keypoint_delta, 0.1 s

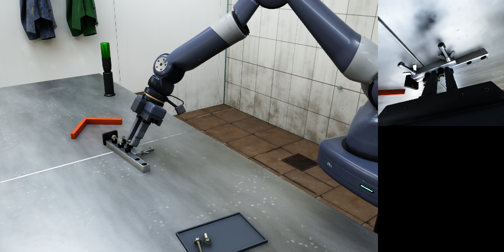R -158 416 879, -46 85 -27, 51 1 -86, 20. Base. Camera 1218, 0 39 92, 100 0 0

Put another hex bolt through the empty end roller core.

R500492500 B500500500
